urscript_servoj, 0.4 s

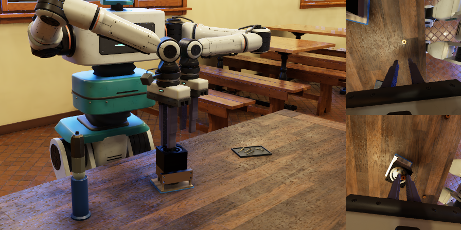R joints 115 14 -120 93 -65 66 -32, 458 -45 880, 0 2 -100, -99 -15 -1, 16. L joints 88 41 -92 133 -93 88 12, 307 130 852, 0 0 -100, -98 -18 0, 31. Torso joints 303. Base. Camera 1440 -697 1311, -79 54 -29, 56 83 2
servoj([2.0076, 0.2464, -2.1019, 1.6166, -1.1272, 1.1517, -0.5543]) # right
rq_move(223) # right
servoj([1.5412, 0.7196, -1.6103, 2.3202, -1.6222, 1.5439, 0.2122]) # left
rq_move(193) # left
set_torso([0.303])
set_base([0.000, 0.000, 0.0000])

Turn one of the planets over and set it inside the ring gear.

servoj([2.0131, 0.2441, -2.1139, 1.6230, -1.1259, 1.1377, -0.4430]) # right
rq_move(255) # right
servoj([1.5417, 0.7191, -1.6100, 2.3193, -1.6210, 1.5442, 0.2116]) # left
set_base([0.000, 0.000, -0.0003])
